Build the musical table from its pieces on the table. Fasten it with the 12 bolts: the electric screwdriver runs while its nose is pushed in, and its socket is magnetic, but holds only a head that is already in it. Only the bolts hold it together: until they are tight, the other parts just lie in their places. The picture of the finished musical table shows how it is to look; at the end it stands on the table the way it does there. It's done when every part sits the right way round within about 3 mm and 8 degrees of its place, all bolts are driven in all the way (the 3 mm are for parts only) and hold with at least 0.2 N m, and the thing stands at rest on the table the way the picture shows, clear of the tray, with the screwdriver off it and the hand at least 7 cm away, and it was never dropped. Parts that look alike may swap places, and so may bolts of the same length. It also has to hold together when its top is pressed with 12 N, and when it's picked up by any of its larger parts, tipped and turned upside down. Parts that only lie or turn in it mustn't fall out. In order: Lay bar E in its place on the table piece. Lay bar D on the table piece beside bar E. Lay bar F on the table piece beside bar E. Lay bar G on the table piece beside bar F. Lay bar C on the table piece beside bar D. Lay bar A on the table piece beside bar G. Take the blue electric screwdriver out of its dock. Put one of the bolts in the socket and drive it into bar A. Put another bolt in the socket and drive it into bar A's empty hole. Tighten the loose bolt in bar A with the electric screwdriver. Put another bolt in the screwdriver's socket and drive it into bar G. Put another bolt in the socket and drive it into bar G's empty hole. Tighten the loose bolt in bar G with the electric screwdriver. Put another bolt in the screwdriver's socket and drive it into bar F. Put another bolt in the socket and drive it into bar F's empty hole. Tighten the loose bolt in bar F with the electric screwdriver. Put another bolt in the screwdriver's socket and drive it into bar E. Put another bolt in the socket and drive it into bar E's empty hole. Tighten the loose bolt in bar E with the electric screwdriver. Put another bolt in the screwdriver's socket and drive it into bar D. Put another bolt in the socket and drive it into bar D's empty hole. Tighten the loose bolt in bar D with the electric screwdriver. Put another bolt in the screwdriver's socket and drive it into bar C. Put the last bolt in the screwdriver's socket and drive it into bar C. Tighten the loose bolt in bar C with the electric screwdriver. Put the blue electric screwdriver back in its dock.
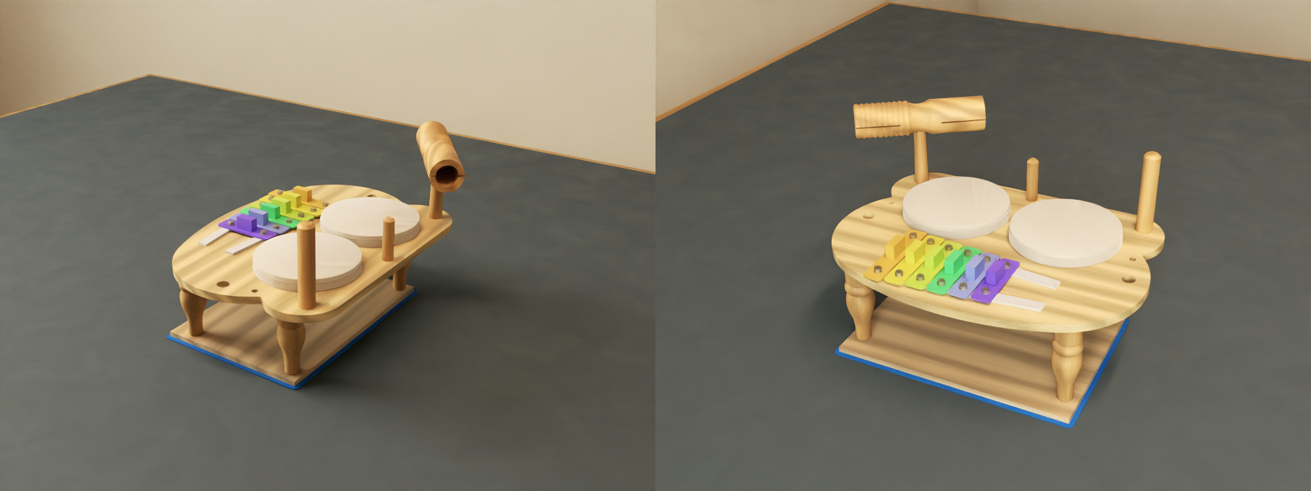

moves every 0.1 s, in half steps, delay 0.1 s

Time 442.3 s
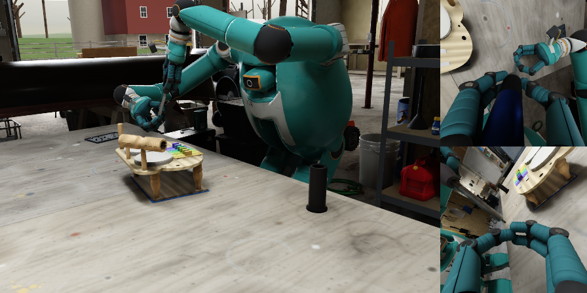C516 R449568570565530430437573474000t500495628i512503629m488504630e448556677 L459537559470591529468462587017t500517645i512483646m488484647e532507497

hold
hold
hold
hold
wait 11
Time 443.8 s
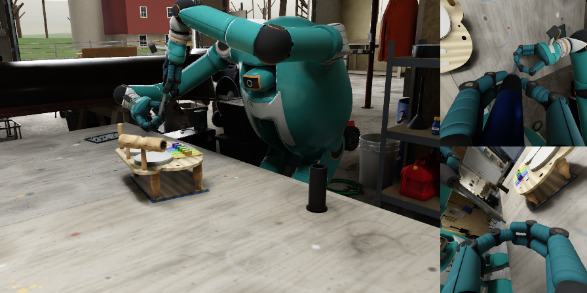C516 R449568570565530430437573474000t500495628i512503629m488504630e448556676 L459537559470591529468462587017t500517645i512483646m488484647e532507497

hold
hold
hold
hold
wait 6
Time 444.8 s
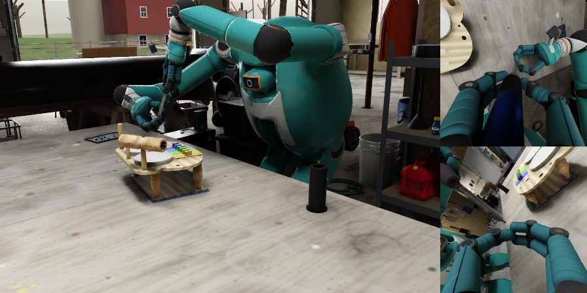C516 R449568570565530430437573474000t500495628i512503629m488504630e448556676 L459537559470591529468462587017t500517645i512483646m488484647e532507497

hold
hold
hold
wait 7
Lt500476488
